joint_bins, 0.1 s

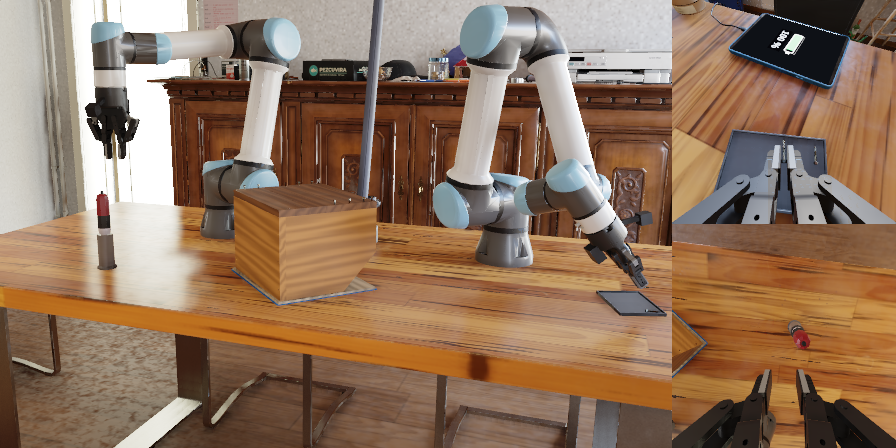R joints -27 -12 108 96 90 -33, 480 -482 302, 0 0 -100, 11 -99 0, 27. L joints -48 12 143 173 124 61, 337 726 67, -24 57 -79, 92 40 1, 6. Camera 1868 602 491, -92 -33 -22, -34 94 0

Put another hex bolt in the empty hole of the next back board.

128 128 128 128 128 128 81 131 112 126 107 123 134 0
